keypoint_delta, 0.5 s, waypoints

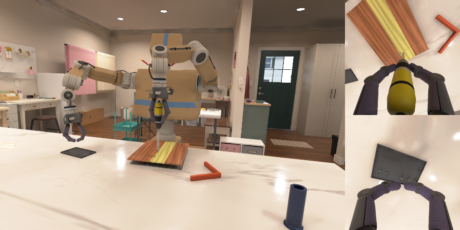R -471 316 1009, 16 99 -3, 98 -16 -14, 6, tips 0 -12 130, 0 11 130. L -54 169 903, 1 100 3, 77 1 -63, 25, tips 0 21 145, 0 -20 146. Base. Camera 378, 1 16 99, 100 -4 0

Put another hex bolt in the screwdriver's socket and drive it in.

R477538485470498531462506534t500500500i500500500 L500499500488500509512500490t500477490i500533484 B500500500
